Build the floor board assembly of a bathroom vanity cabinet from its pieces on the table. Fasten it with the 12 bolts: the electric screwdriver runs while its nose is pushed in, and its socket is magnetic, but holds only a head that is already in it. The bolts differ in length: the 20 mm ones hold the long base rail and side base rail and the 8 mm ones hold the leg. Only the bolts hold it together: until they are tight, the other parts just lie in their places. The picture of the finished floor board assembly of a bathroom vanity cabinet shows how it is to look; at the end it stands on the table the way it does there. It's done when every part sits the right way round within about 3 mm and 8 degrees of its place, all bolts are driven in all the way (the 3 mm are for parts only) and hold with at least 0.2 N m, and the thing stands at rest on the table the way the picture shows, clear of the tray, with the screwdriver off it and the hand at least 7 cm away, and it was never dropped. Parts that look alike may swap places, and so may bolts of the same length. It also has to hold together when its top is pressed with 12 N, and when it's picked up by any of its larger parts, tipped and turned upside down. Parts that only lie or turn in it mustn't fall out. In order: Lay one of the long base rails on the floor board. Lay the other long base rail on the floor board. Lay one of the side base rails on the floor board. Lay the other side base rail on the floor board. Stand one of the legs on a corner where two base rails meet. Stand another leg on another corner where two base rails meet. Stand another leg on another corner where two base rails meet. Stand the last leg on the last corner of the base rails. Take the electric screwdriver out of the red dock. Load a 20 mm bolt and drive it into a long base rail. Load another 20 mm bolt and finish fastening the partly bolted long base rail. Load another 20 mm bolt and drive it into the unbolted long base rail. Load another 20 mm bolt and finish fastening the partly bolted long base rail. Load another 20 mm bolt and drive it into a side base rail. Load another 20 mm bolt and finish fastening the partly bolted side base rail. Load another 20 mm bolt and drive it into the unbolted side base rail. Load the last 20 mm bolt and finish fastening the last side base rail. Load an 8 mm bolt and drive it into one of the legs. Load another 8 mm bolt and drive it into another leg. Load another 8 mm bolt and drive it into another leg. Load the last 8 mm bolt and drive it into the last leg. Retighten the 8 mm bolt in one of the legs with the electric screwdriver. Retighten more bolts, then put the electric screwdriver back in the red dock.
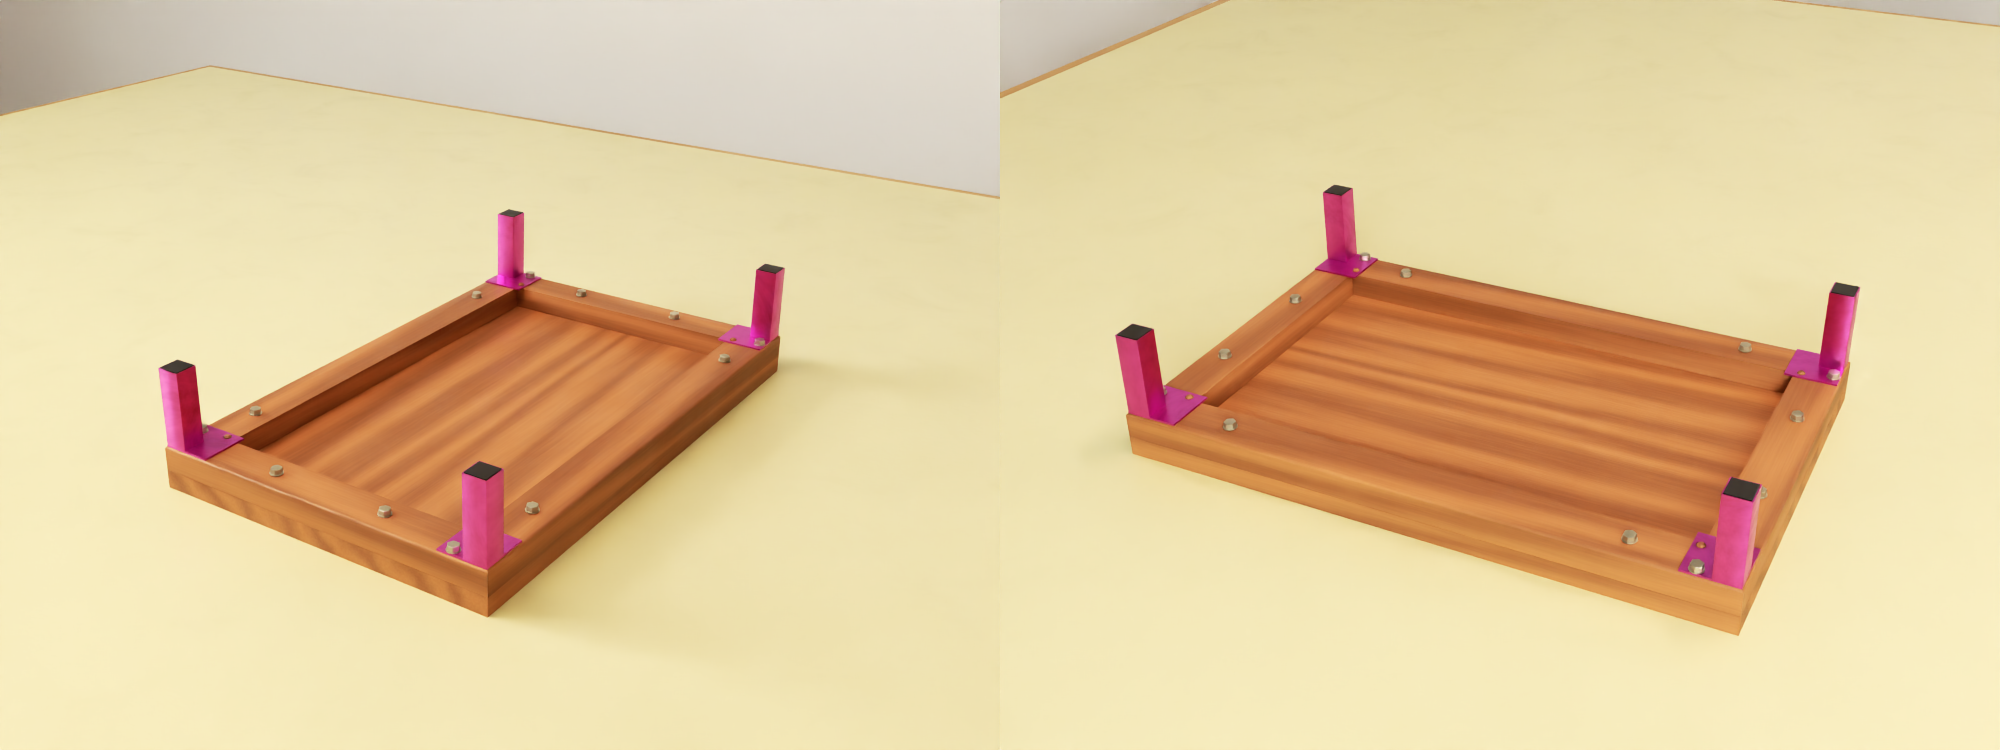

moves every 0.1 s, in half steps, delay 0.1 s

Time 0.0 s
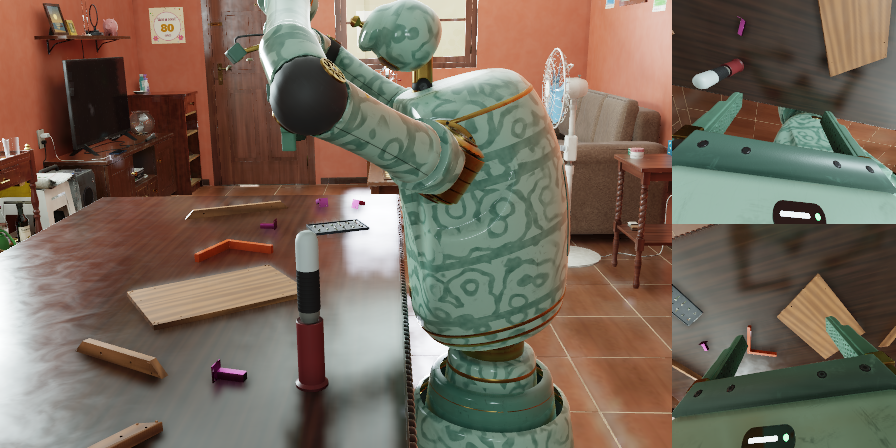C514 R475550604500600498492498400110e491506673 L481537525499600501508499600110e489514461

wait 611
R500502500e501488501 L500502500e504492496
hold
Re504482502 Le507486493
Re504482502 Le507484493
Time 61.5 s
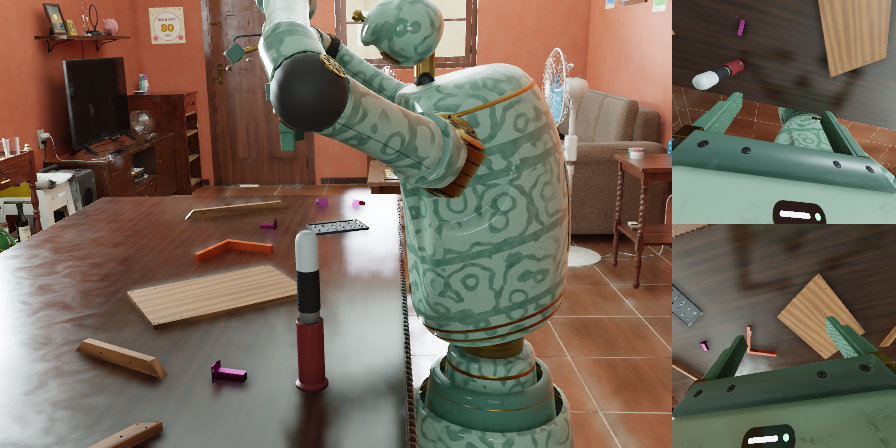C514 R474550604500600498492498400110e491505673 L481537525499600501508499600110e490513460

Re504480502 Le510480493
Re504482502 Le509484495
Re506480500 Le510482493
Re506478500 Le510480493
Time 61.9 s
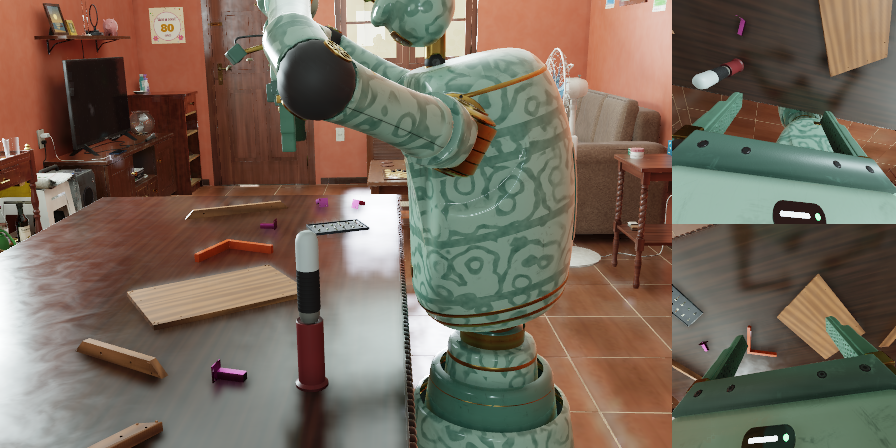C514 R475550604500600498492498400110e493500674 L481538525499600501508499600110e492509459

Re506478500 Le512480495
Re506478500 Le512478495
Re506478500 Le512478495
Re504478499 Le512478495
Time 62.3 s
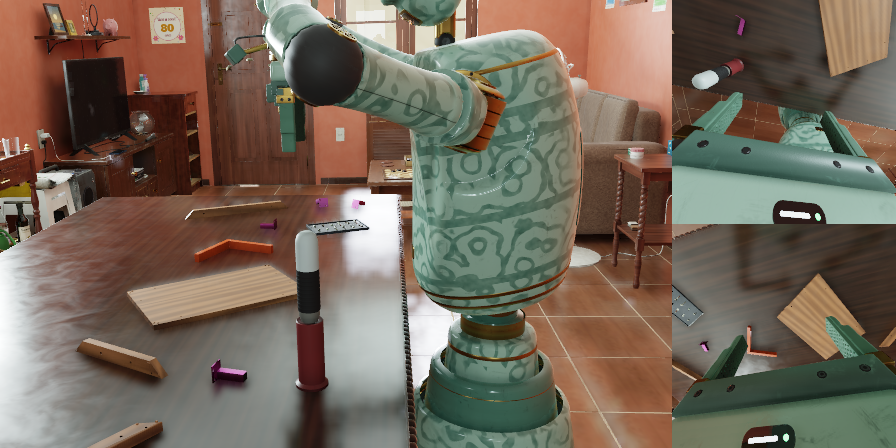C514 R474550604500600498492498400110e494496674 L481538525499600501508499600110e494505458

Re504480499 Le510480496
Re504480499 Le510480496
L503498500e510480496
R503498500e504484499
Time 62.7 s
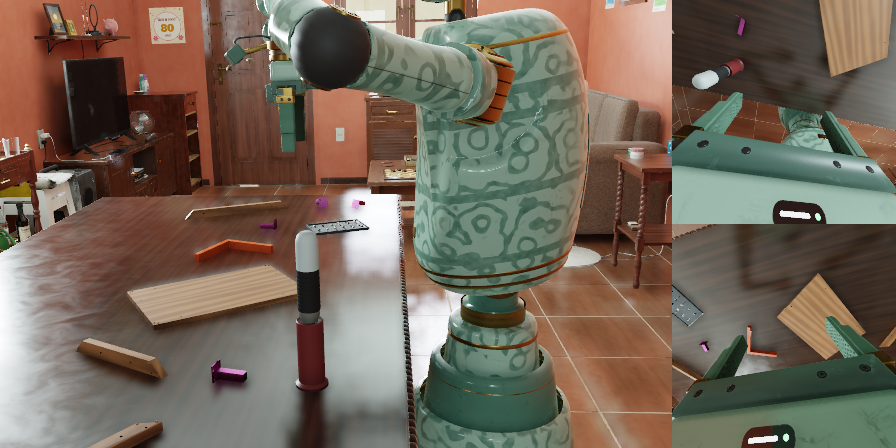C514 R474550604500600498492498400110e495491673 L481538525499600501508499600110e496500457

Le507486499
R500496500
Le506486497
hold
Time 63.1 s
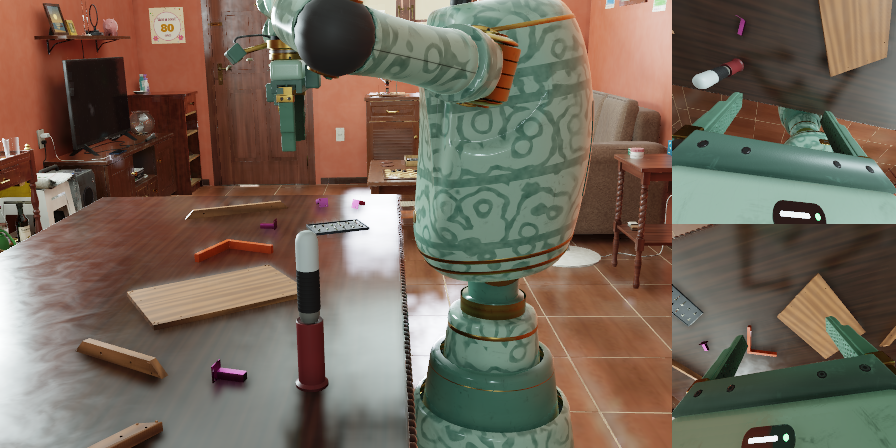C514 R474550604500600498492498400110e495488673 L481538525499600501508499600110e498497456

R500496500 L500494500
hold
hold
hold
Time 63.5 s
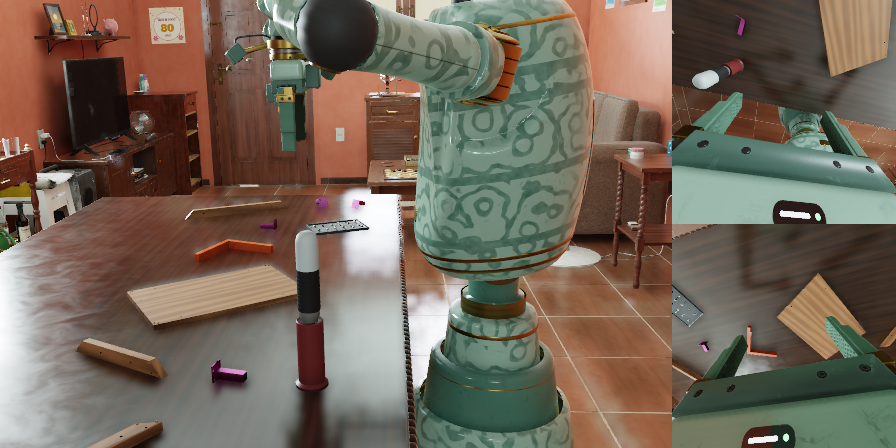C514 R474550604500600498492498400110e496487673 L481537525499600501508499600110e498496456

hold
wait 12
L501502501501500499500
L504504504504498496500
L508504509506494492500
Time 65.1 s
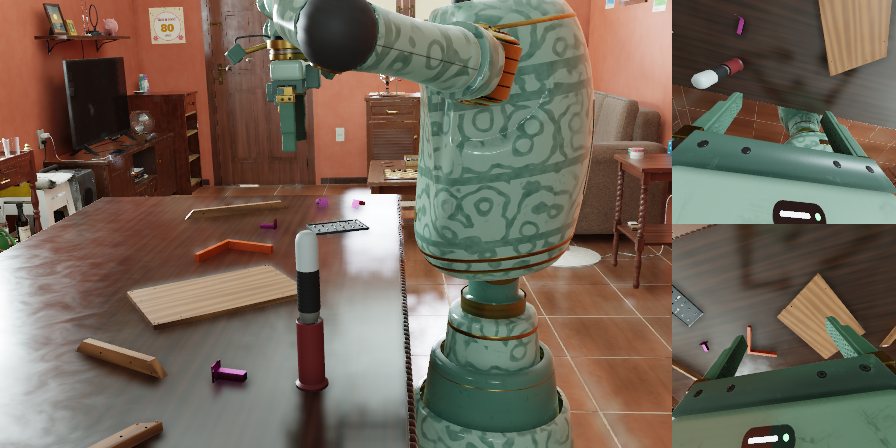C514 R474550604500600498492498400110e496487673 L481538526500600502508498600110e498496456

L511506512509492489500
L515510516513488485500e503514494
L517512522516486479500
L520510525518482475500
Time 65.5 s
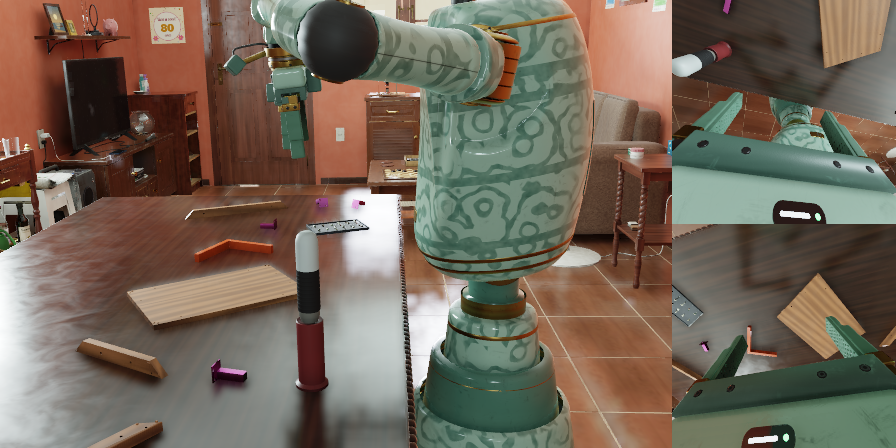C514 R475550604500600498492498400110e496488673 L484540529509599511499489599110e498499456

L521508529523478471500e506526492
L523506534526474466500
L521500538527470462500
L518496540529464457500e512534489
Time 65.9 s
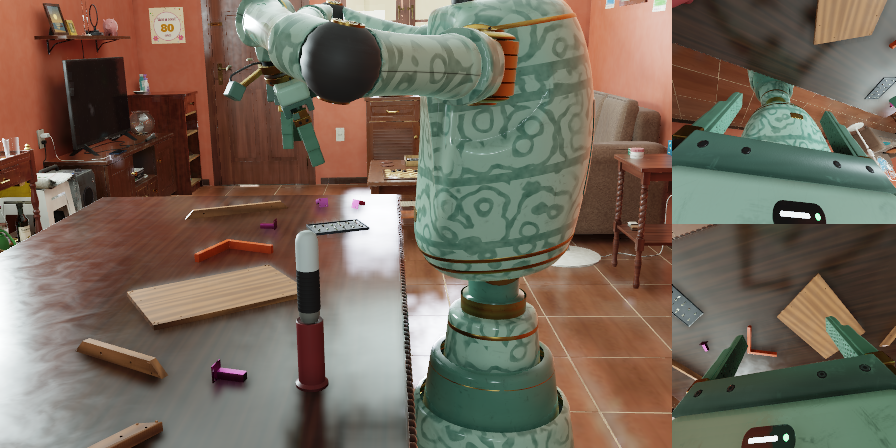C514 R475550604500600498492498400110e496487673 L488541535528591530478476594110e499505454

L512488543529458452500
L507480543531454445500
L495474542531450439500
L478470539531444433500
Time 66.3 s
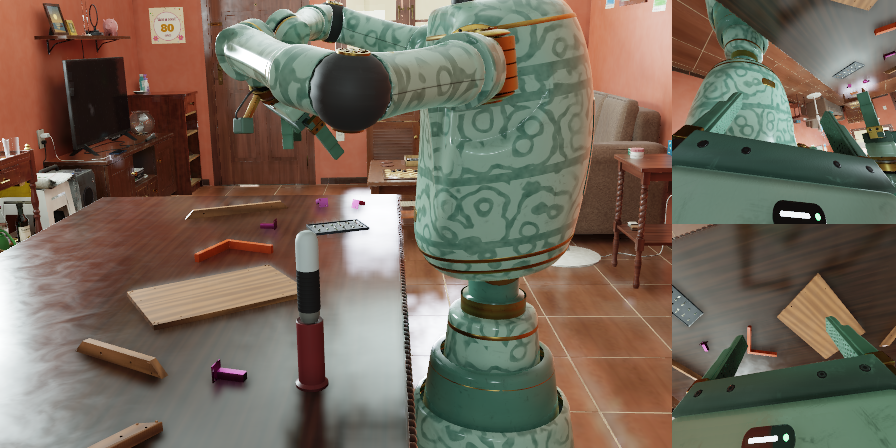C514 R475550604500600498492498400110e496487673 L490538545544567560440473575110e501513452

L459466532530438426500
L440466520529436419500
L419472506529432414500
L397484488528428406500
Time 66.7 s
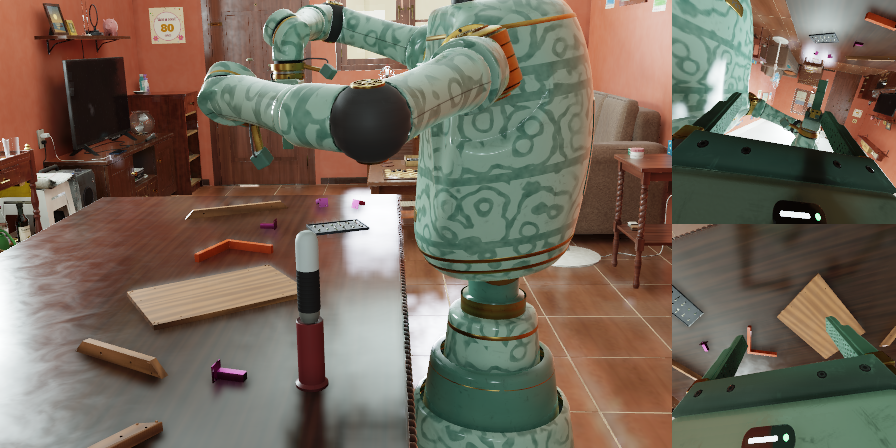C514 R474550604500600498492498400110e496487673 L479531550536527589407507536110e507521449

L377500466528426401500
L364522440529426395500
L359550414529424392500
L362582388530420388500e549524485
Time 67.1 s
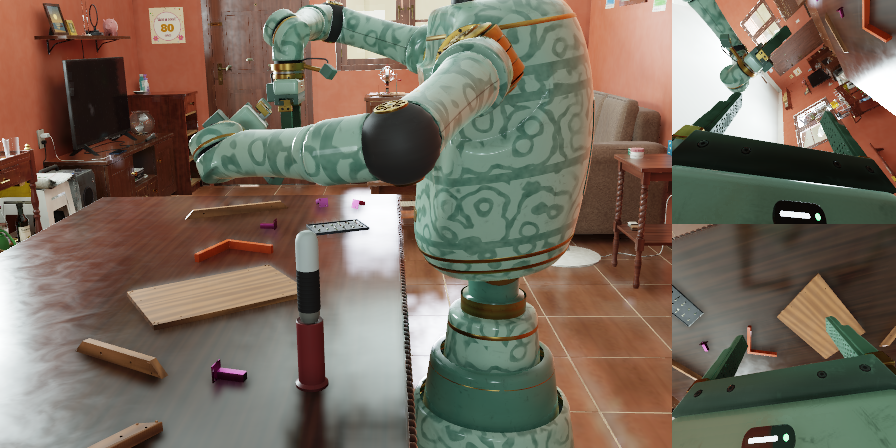C514 R474550604500600498492498400110e496487673 L451533541490496599430571496110e515527446

L377612363533420388500
L398640338533416391500
L422662320530412394500
L452664314523412406500
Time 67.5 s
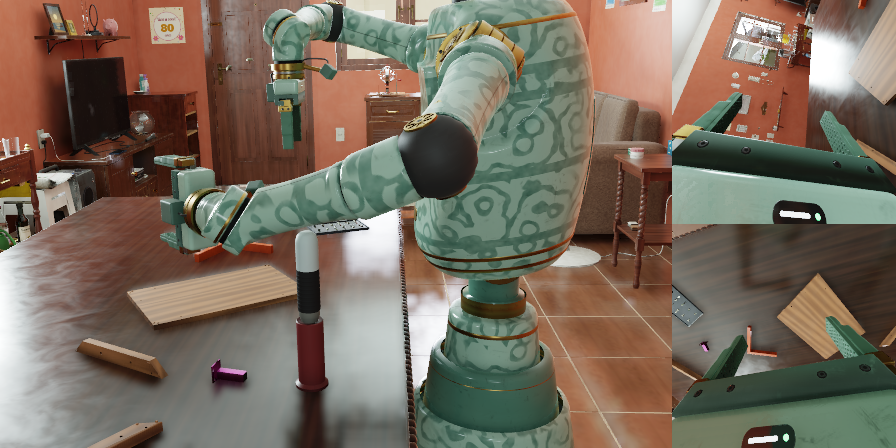C514 R474550604500600498492498400110e496487673 L426561509434508574511599499110e524531442

L476642332506420427500
L489606364485436446500
L490566398468456465500e513526505
L487532420454472477500e505532509
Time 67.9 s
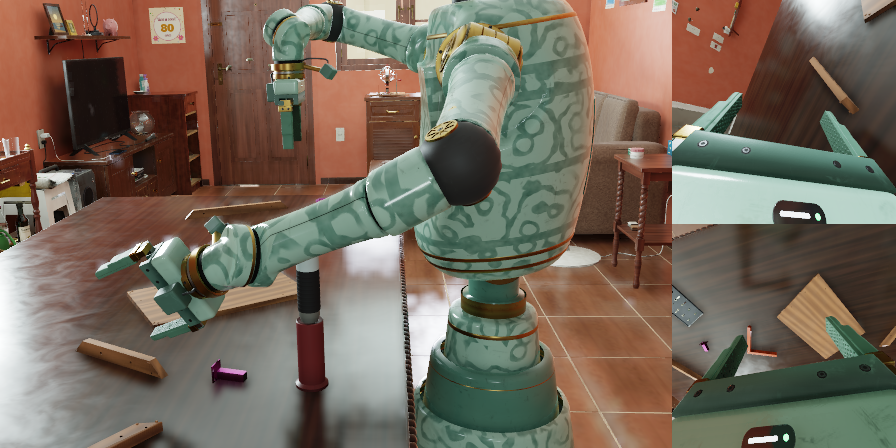C514 R475550604500600498492498400110e496487673 L422588476417545533552584517110e530532441

L486506434447486481500e499534511
L490488442444494483500e497534514
L497478443444500483500e496534517
L504472439444502481500e496532517
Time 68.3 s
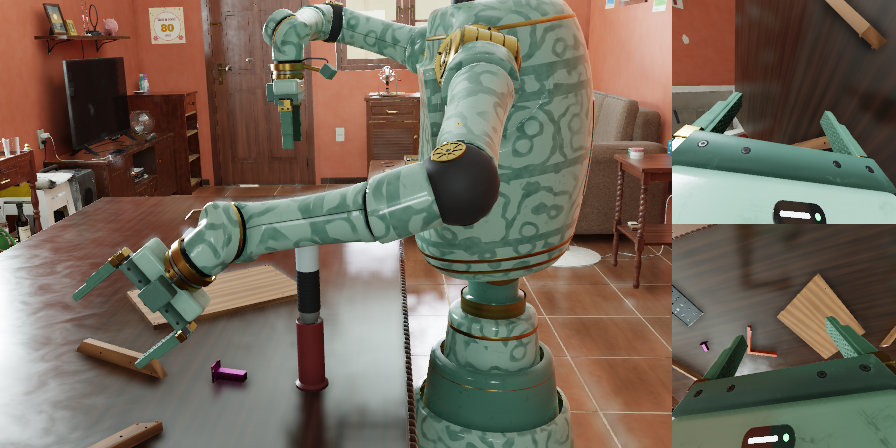C514 R474550604500600498492498400110e496487673 L420588462423563505563577491110e531539443

L514474436449502476500e496532517
L524476432454500474500e496530517
L533480426459500470500e498528515
L543484423466500466500e497526514
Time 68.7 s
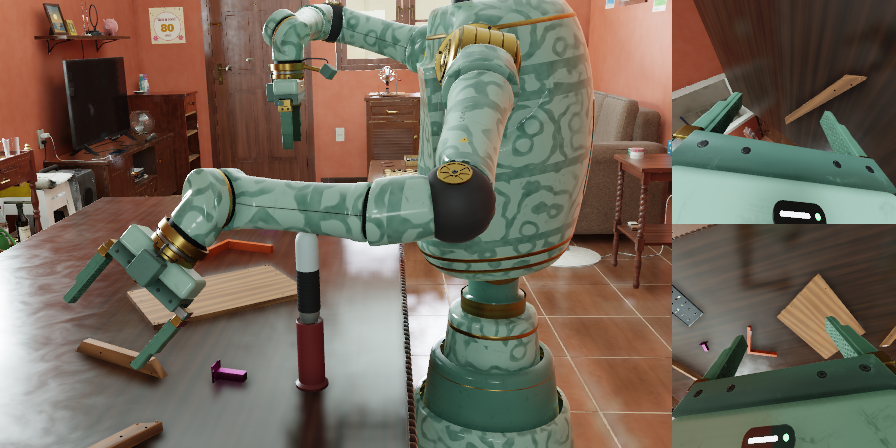C514 R474550604500600498492498400110e496487673 L424583448435574482575557466110e531545446

L550492422476498465500e497524514
R500498500 L557498423485496463500e497520514
L566506426492494461500e494514514
L568512432500494462500e492512510
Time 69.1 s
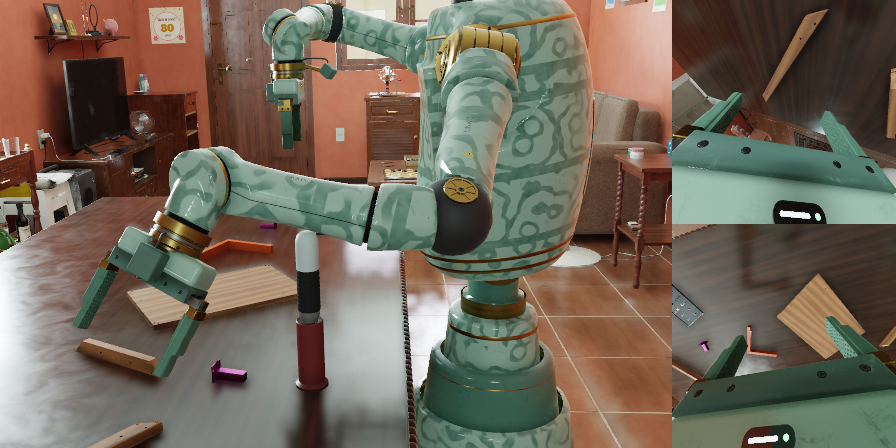C514 R474550604500600498492498400110e496487673 L435582432457585469587529460110e530549449

L569518442510494464500e491510508
L567522455516494467500e488508508
L562520465518494470500e490504507
L559520473521498473500e488502505
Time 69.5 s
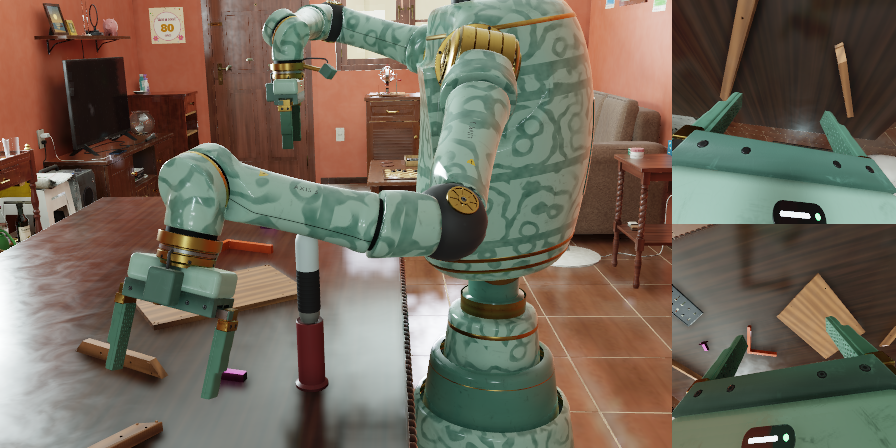C514 R474550604500600498492498400110e496487673 L449586420481595476593509465110e529552451

L553520481522500477500e490500504
L544518489522500483500e493500504
L538514495520500487500
L531512499517500489500e494500503
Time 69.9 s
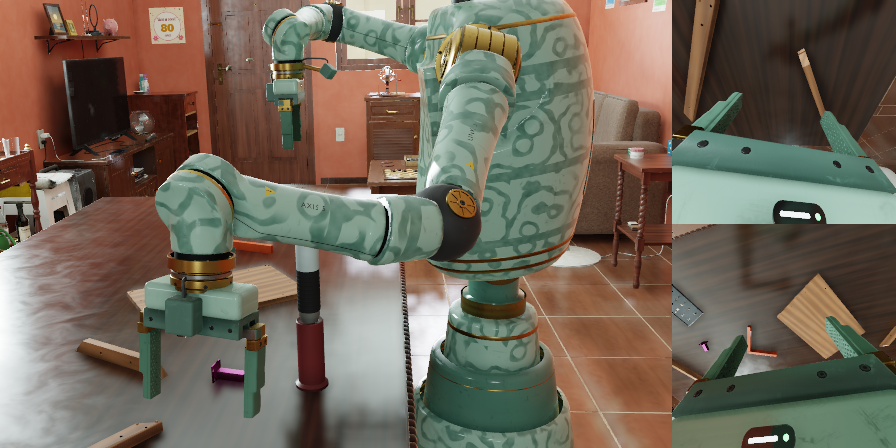C514 R474550604500600498492498400110e496487673 L459591417496600492594501466110e528552451

L523510498513502491500
L516508499509502495500
L510502499506500497500
hold
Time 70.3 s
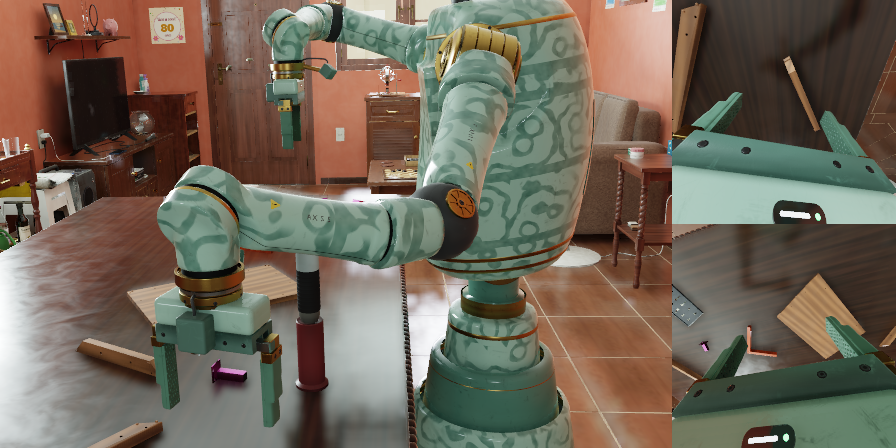C514 R474550604500600498492498400110e496487673 L464593416501600501594499465110e527552452

hold
hold
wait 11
L501500501500500500495
L501504501
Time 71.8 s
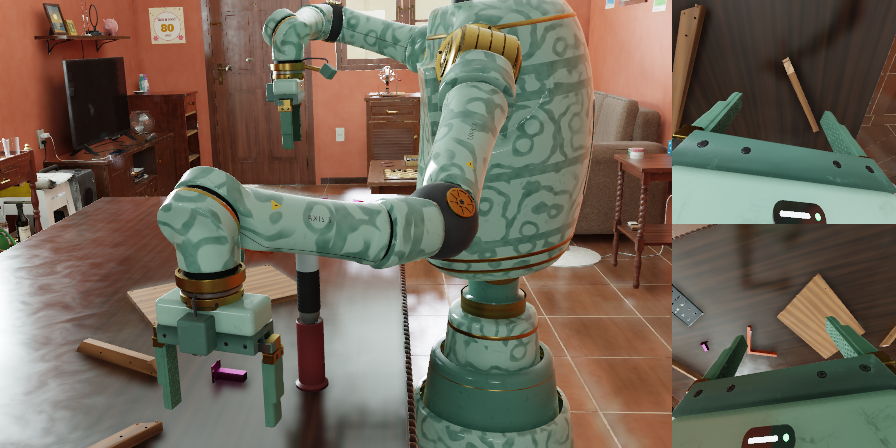C514 R474550604500600498492498400110e496487673 L464593416502600502594499465110e527551451

L500508500500500500484
L500514500e497510508
L501520501499500501479
L503526500
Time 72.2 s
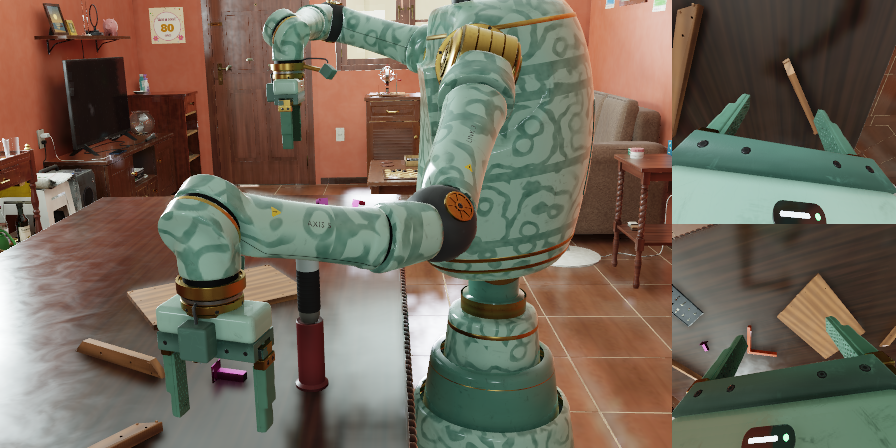C514 R474550604500600498492498400110e496487673 L464596416502600502594499465076e527552452

L503528500499500499486
L503526500
L500518500499500501494
L500512500
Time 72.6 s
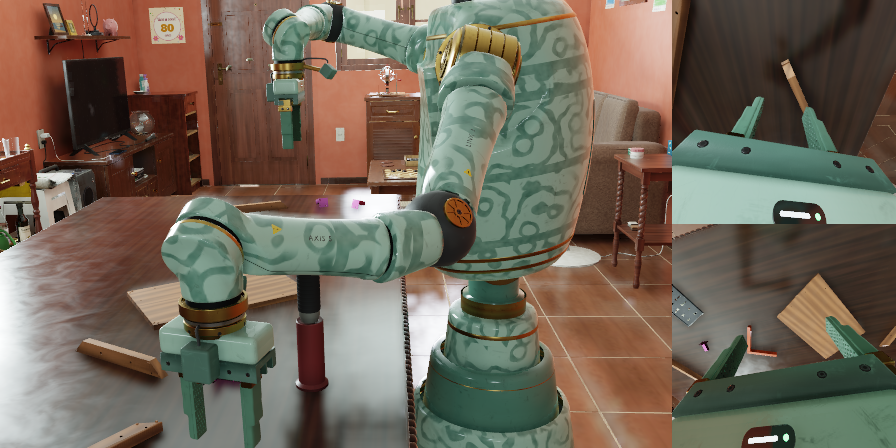C514 R474550604500600498492498400110e496487673 L464602416502600501594498465049e527554454

L500506500
hold
L500500500
hold
hold
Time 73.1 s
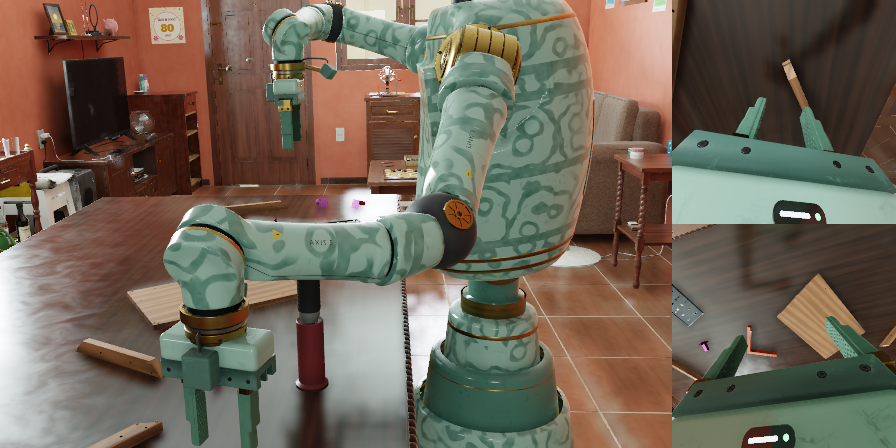C514 R474550604500600498492498400110e496487673 L464603416501600501594499465049e527555454

hold
B500504496
B501512488
B502522478
B503531468
